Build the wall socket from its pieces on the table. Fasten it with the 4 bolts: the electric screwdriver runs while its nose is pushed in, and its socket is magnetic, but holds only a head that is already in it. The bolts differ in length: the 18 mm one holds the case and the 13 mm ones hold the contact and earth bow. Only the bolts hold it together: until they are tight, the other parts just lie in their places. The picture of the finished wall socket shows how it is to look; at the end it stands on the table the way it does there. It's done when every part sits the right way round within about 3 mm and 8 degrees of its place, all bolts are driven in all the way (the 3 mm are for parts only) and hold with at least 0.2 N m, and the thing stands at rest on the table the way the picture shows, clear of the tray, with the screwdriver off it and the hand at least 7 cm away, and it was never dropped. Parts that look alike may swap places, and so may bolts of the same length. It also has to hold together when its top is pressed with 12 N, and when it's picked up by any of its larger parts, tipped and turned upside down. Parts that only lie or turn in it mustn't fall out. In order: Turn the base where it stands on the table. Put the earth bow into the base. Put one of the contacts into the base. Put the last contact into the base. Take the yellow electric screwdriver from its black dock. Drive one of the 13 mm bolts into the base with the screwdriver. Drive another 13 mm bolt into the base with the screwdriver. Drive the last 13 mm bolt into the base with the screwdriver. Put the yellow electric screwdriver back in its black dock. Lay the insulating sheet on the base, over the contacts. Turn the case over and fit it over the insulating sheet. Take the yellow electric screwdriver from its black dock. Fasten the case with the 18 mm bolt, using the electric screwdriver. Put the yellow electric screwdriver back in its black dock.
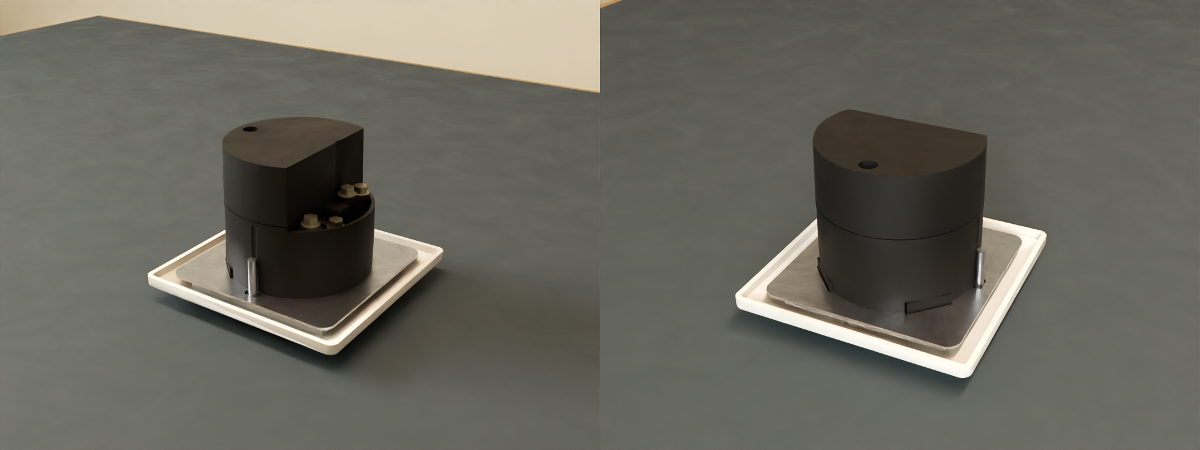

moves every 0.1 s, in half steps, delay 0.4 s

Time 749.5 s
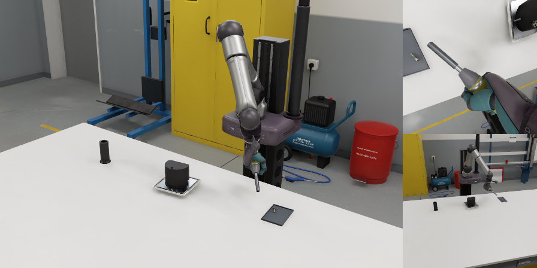C523 R567699640574564517433574512000t534561605i519535574m505536575r491529571l480528570e530578686

R524528501
R510520501
R501510501
Rt499513491
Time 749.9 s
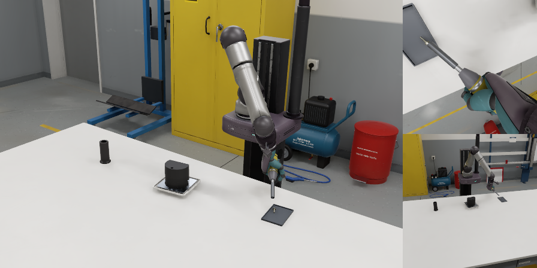C523 R585705638581558506442579522000t534561605i519535574m505536575r491529571l480528570e532582678

hold
Rl498512474
R499498501499500504500r498510475
hold
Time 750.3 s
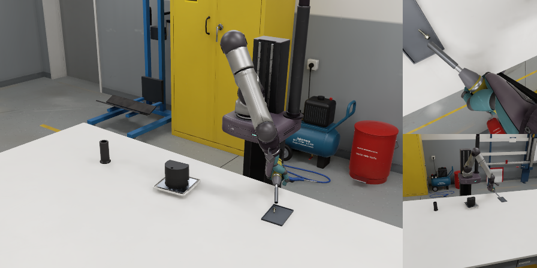C523 R588709638583556504444580523000t534561605i519535574m505536575r491529571l480528570e532585674

Rm501507476
Rt499512493
hold
hold
Rm500507476
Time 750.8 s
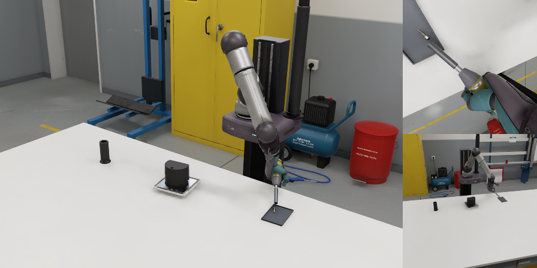C523 R588709638582557504444579523000t535561604i519535574m505536575r491529571l480528570e532585674

hold
Ri502509477
hold
hold
Rr499510476
hold
hold
hold
hold
Ri501509477
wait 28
Rm499507476
hold
hold
Rm500507476
hold
hold
hold
hold
hold
hold
hold
hold
hold
hold
Rm501507476
Re493504499
R499502501500502500500
R496506499
R493510496500504500500m500507476
R494510494
R497508494i502509477
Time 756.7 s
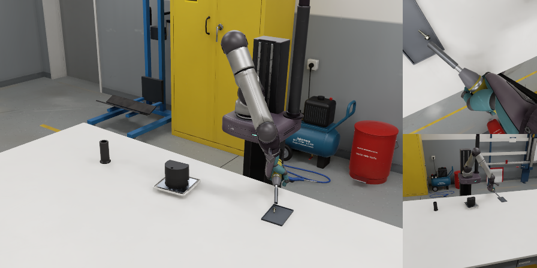C523 R588710638582557504443579523000t535561605i520535574m506536575r491529571l480528570e532585674

hold
R499500499
Rt498512493
hold
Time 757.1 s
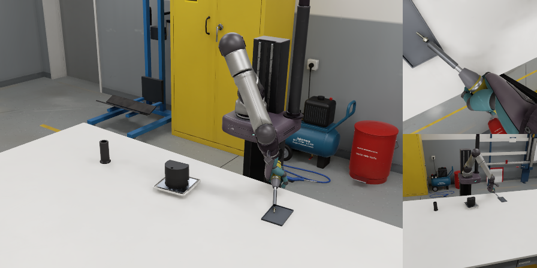C523 R587711637582557503444580524000t535561605i520535574m505536575r491529571l480528570e531587673

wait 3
Ri501509477
hold
R499498501
R500498500
R499498499t499513492
R498498496
R498500496
R498500496
R498500496
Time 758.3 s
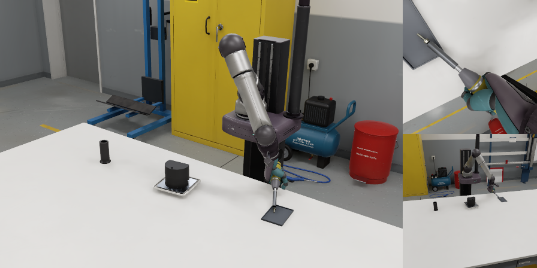C523 R587712636582557503444580524000t534561605i519535574m505536575r491529571l480528570e530587672

R497498494
R497498494
R497500494
R498500496
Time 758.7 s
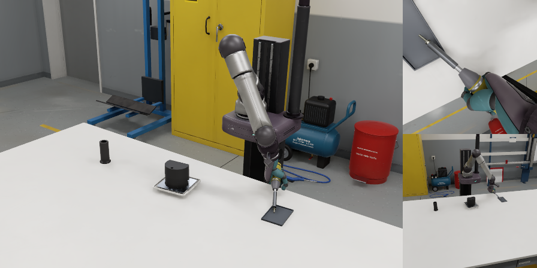C523 R587712636582557503444580524000t535561605i519535574m505536575r491529571l480528570e530588671

R498500496
R498498496
R497498494
R497498494t499513491
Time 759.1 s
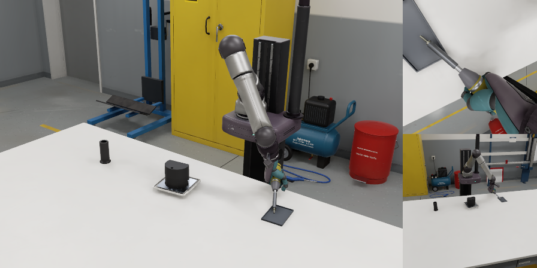C523 R587713634582557503444580524000t535561605i519535574m505536575r491529571l480528570e530588671

R497498494
R498498496
hold
hold
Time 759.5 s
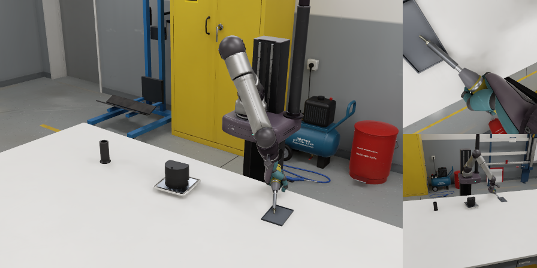C523 R587713633582557503444580524000t535561605i519535574m505536575r491529571l480528570e530589670

hold
hold
Rt498512493
hold
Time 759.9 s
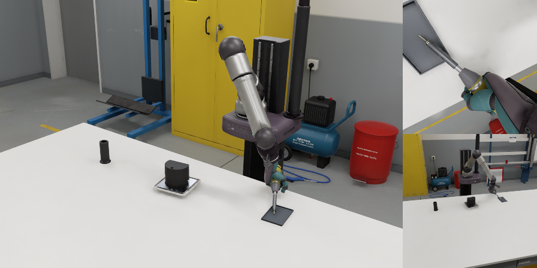C523 R586713632582557503444580524000t535561604i519535574m505536575r491529571l480528570e530589670

Ri502509477
Rm499507476
hold
R499496501
R499494501m500507476
R499490501
R499488504
R500484508
R500482514
R502480518t499512492
R502480518
R502482516
